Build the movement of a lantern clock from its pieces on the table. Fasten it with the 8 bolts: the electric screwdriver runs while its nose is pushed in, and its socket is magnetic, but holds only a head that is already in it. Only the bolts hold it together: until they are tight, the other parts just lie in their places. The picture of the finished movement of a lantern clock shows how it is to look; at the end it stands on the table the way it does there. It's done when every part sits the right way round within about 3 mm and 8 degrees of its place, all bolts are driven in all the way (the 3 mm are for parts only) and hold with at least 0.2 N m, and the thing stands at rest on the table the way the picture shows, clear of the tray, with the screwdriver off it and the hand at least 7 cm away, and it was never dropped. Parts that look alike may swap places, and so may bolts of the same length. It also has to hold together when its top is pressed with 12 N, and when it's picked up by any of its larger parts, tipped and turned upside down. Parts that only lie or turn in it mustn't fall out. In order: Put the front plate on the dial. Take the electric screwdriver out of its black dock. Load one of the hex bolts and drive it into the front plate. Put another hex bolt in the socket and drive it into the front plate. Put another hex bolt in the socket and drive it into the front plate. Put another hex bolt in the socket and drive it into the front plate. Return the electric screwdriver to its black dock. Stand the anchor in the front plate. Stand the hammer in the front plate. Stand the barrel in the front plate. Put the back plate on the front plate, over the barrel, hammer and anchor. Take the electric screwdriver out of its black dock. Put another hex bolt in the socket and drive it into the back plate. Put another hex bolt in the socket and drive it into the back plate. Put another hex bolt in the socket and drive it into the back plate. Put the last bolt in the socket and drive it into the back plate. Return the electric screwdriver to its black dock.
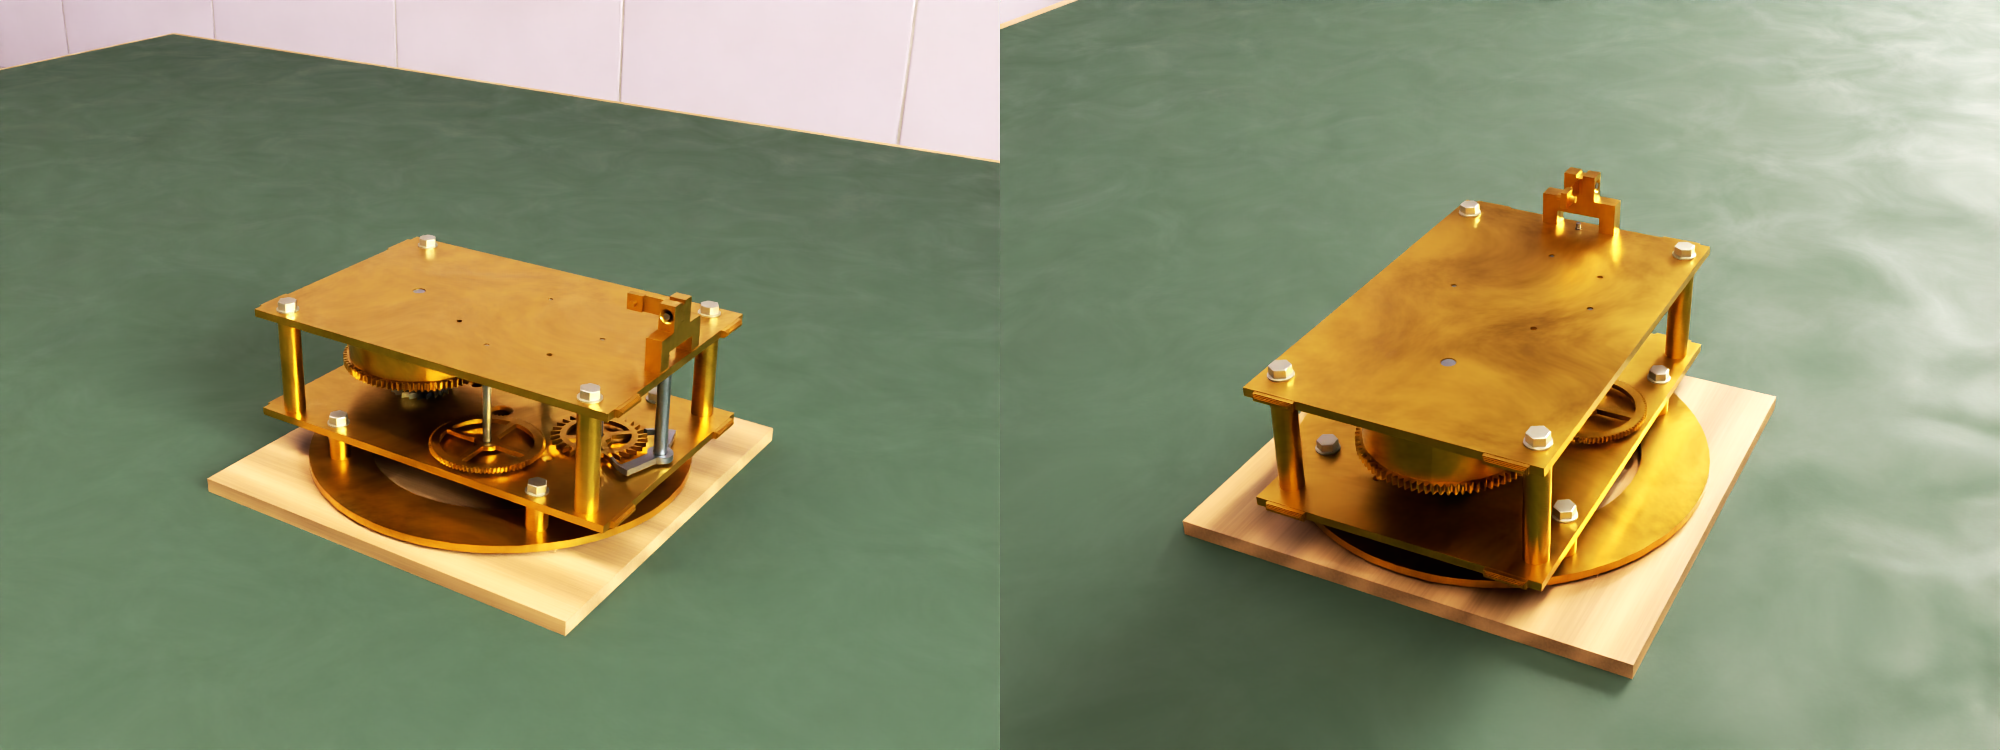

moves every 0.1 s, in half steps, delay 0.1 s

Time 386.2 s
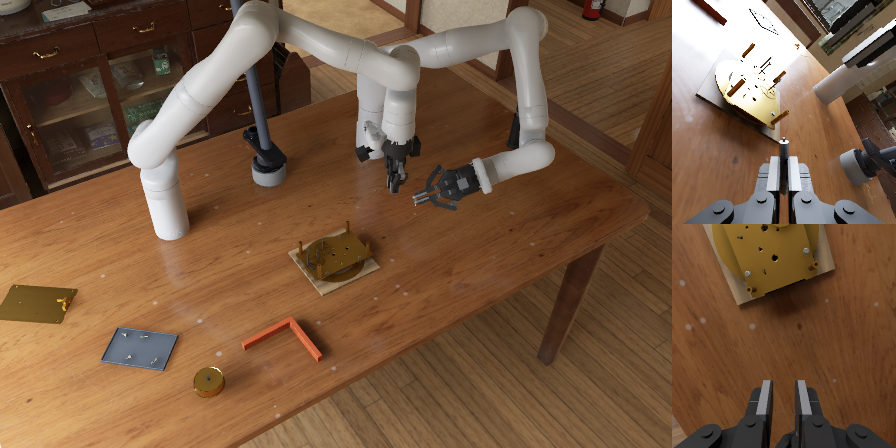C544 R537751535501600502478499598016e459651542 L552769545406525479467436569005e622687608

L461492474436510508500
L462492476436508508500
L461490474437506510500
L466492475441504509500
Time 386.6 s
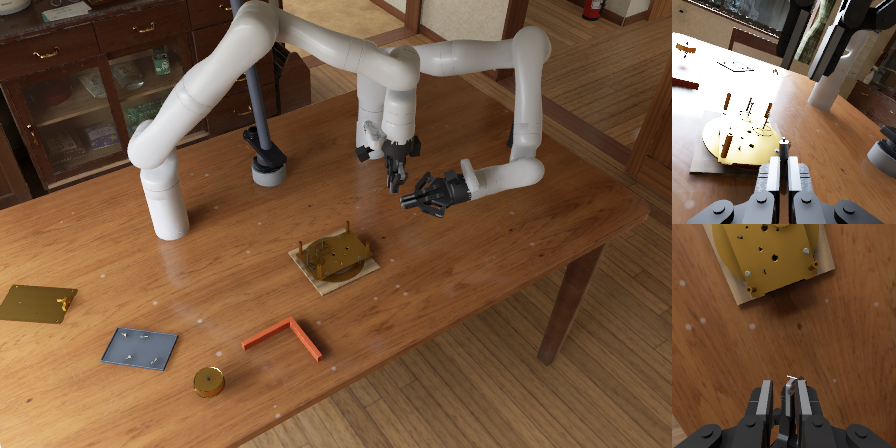C544 R537751535501600502478499598016e459651542 L543768539403509479477473594005e628704609

L473496480454502505500
L482498487470500503500
L491498493486500502500
hold
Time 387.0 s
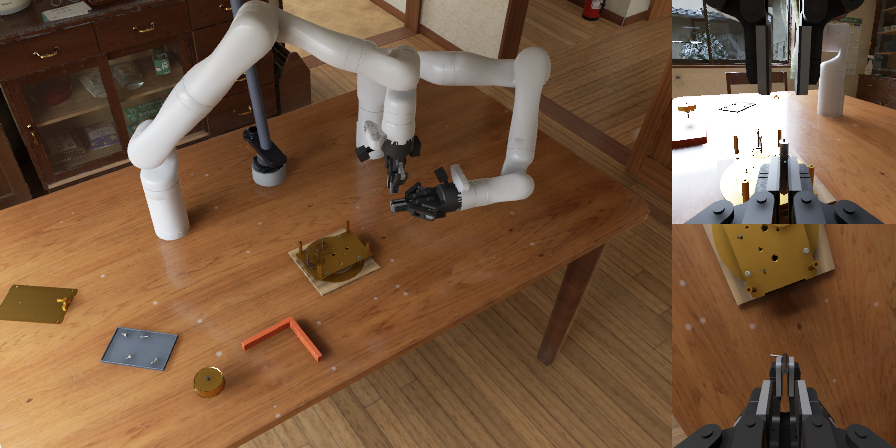C544 R537751535501600502478499598016e459651542 L538767535402499479479502598005e630714609

hold
hold
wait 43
R500502500
R500512500
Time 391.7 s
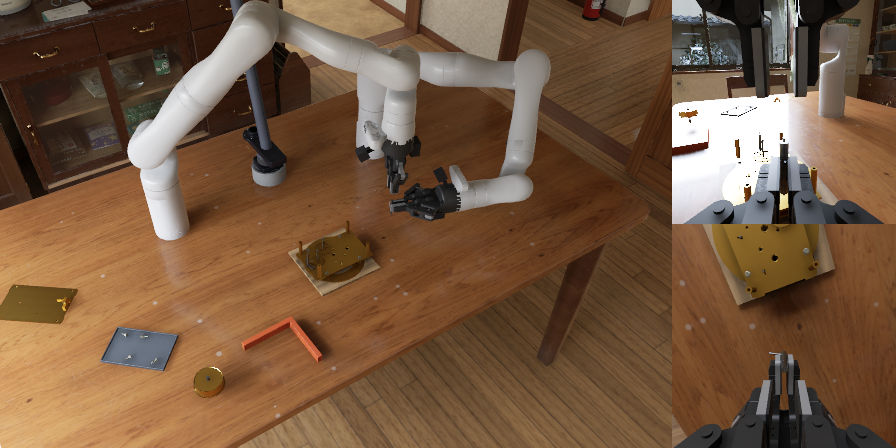C544 R537751535501600502478499598016e460651542 L538767535402499479479502598005e630714609

R498524500
R498538500
R502540500
R502534500
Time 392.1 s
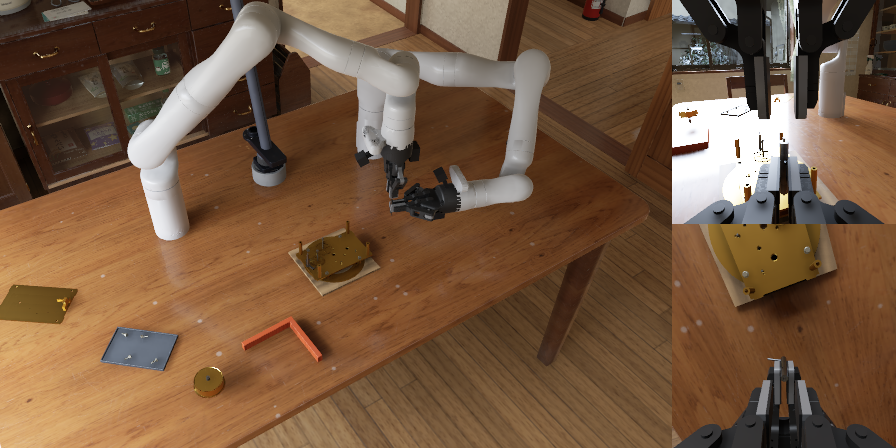C544 R537757535501600502478499598016e461652542 L538767535402499479479502598005e630714609

R502524500
R502514500
R498508500
hold
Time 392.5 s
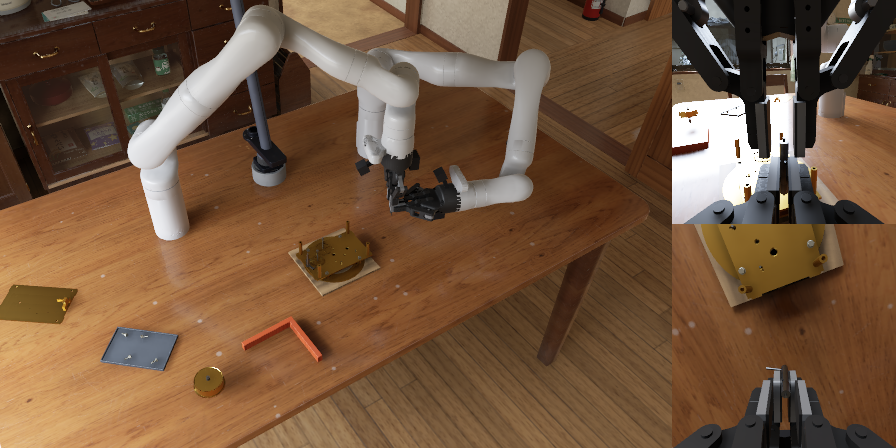C544 R537762535501600502478499598016e462653542 L538767535402499479479502598005e630714609

hold
hold
R500500500500500500484
hold
hold
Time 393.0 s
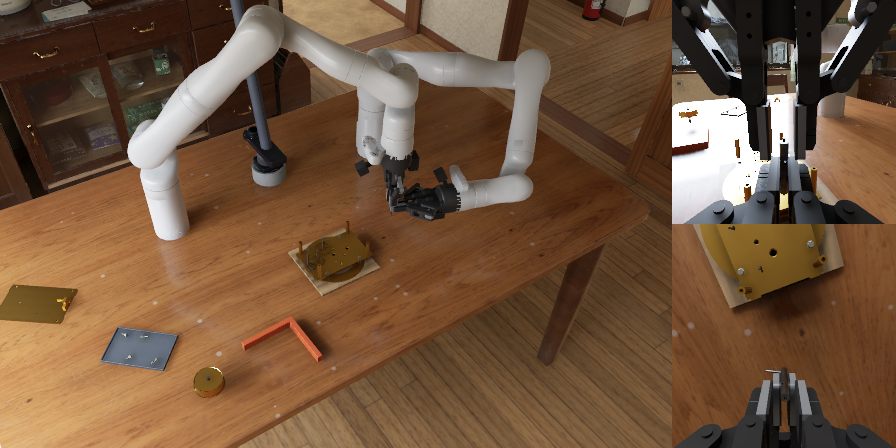C544 R537762535501600502478499598015e462653542 L538767535402499479479502598005e630714609

hold
hold
hold
hold
hold
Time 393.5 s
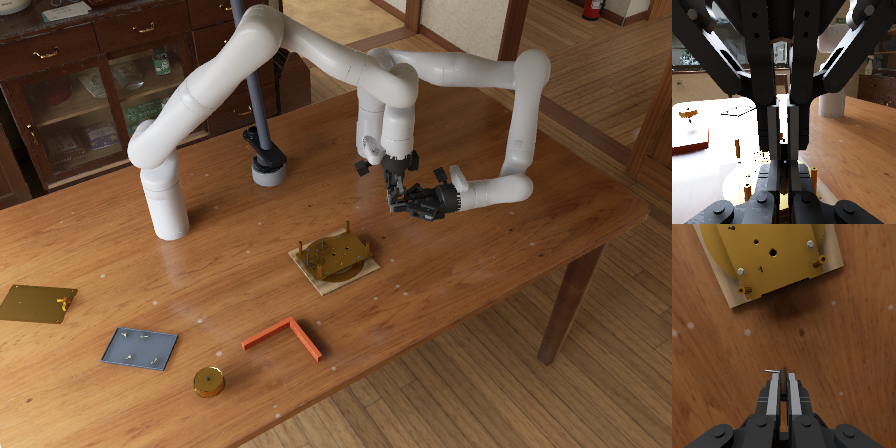C544 R537762535501600502478499598005e462653542 L538767535402499479479501598005e630714609

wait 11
L500500500498500500514
L500500500498500500508
hold
hold
hold
